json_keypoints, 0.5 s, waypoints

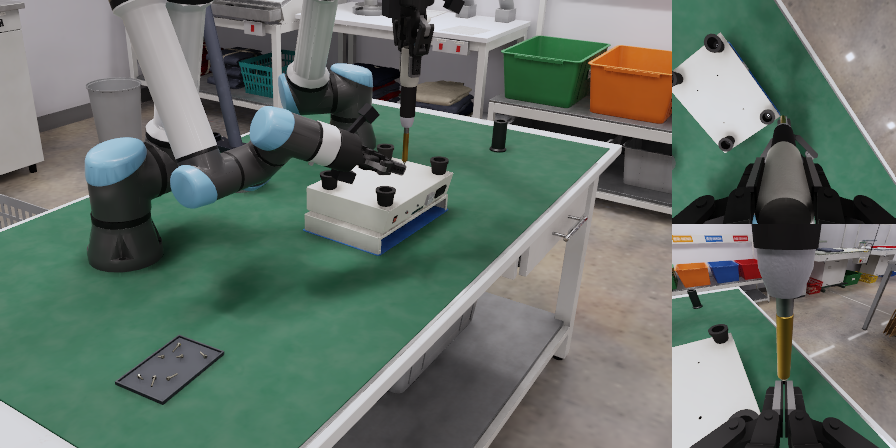R 510 -120 200, 46 79 -41, 87 -50 0, 2. L 524 -98 402, 0 0 -100, 80 -60 0, 34. Camera 1165 -1284 704, -51 75 -43, 83 56 1
{"right": {"points": [455.5, -215.0, 248.7, 500.9, -114.5, 200.0, 519.6, -125.2, 200.1]}, "left": {"points": [524.0, -98.1, 522.2, 545.8, -114.6, 402.2, 502.2, -82.1, 402.1]}}

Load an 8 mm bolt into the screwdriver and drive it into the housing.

{"right": {"points": [455.3, -215.8, 249.5, 501.4, -115.5, 201.3, 518.7, -125.4, 201.4]}, "left": {"points": [521.6, -99.9, 520.7, 536.8, -116.5, 400.7, 506.9, -83.4, 400.7]}}
